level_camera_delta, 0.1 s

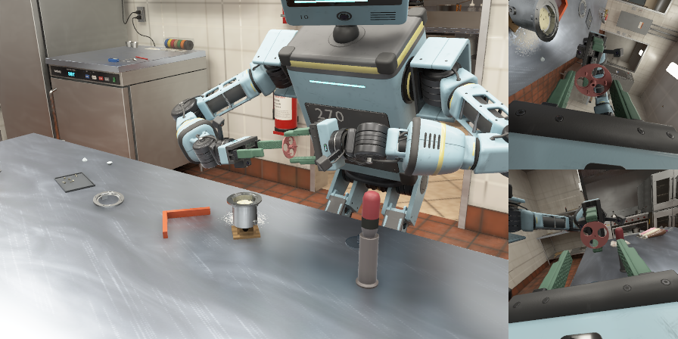R 23 408 1270, 78 -21 -59, -60 0 -80, 71. L 81 390 1221, -77 21 60, -19 -98 10, 55. Base. Camera 630, -1 34 94, 100 3 0

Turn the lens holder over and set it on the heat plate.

R505499496500500499500 L485508514499501503496 B500500500
